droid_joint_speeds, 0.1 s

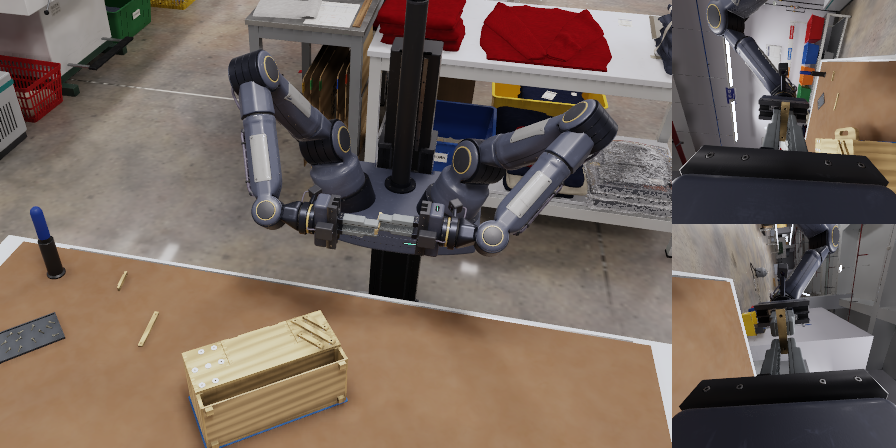R joints 8 33 8 106 72 73 -45, 451 -8 340, 0 100 0, 0 0 100, 11. L joints 34 36 40 111 60 58 -42, 427 12 340, 0 -100 1, 0 -1 -100, 10. Torso joints 505. Base. Camera 1515 131 1186, -77 -16 -62, -21 98 2

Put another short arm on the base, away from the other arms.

[0.00, 0.00, 0.00, 0.00, 0.00, 0.00, 0.00, 0.60, 0.00, 0.00, 0.00, 0.00, 0.00, 0.00, 0.00, 1.00, 0.000, 0.000, 0.000, 0.00]
